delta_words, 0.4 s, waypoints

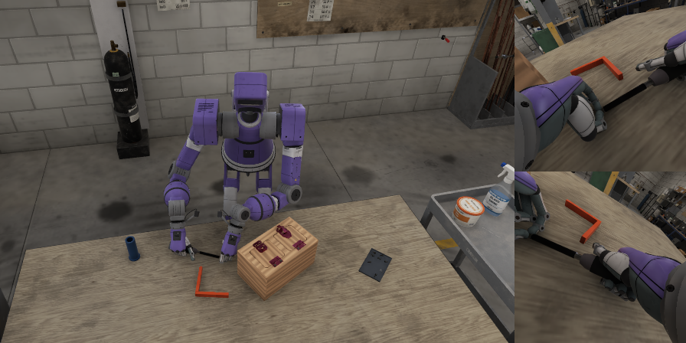R -273 1397 1072, 9 100 -1, -1 -1 -100, 0, tips 65 96 78, 21 30 72, 6 27 61, -11 25 59. L -109 1391 1058, -27 96 -1, 7 3 100, 0, tips 18 -40 105, 19 -56 107, 6 -45 64, -10 -43 57. Base. Camera 1386, 2 64 77, 100 -3 0

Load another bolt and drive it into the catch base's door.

R right 6 up 1 near 1 tipaway 0t500499502i500500495m499503498r500503494 L down 1t499497500i500502500m500501511r500503509 B500500500
